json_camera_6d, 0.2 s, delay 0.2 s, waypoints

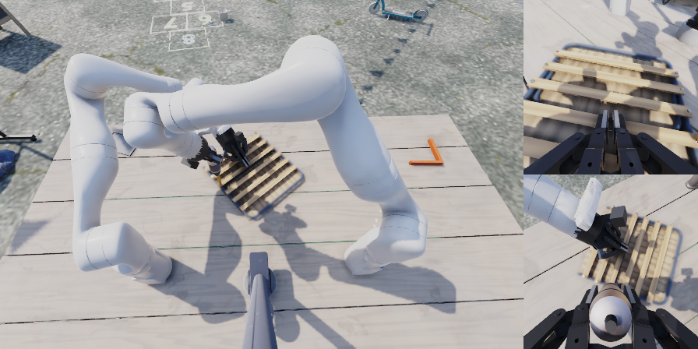R -159 -56 744, 20 14 97, 88 40 -25, 38. L -71 -54 928, 55 78 30, -62 62 -48, 6. Camera 811, 0 -52 -85
{"right": {"position": [-0.159, -0.056, 0.744], "rotation": [0.424, -0.904, 0.044, 0.882, 0.402, -0.245], "gripper": 0.038}, "left": {"position": [-0.071, -0.054, 0.928], "rotation": [0.558, -0.076, -0.827, -0.620, 0.625, -0.475], "gripper": 0.006}}

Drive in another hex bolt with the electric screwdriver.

{"right": {"position": [-0.161, -0.055, 0.742], "rotation": [0.428, -0.903, 0.044, 0.879, 0.404, -0.254], "gripper": 0.028}, "left": {"position": [-0.072, -0.054, 0.928], "rotation": [0.560, -0.078, -0.824, -0.617, 0.625, -0.479], "gripper": 0.008}}
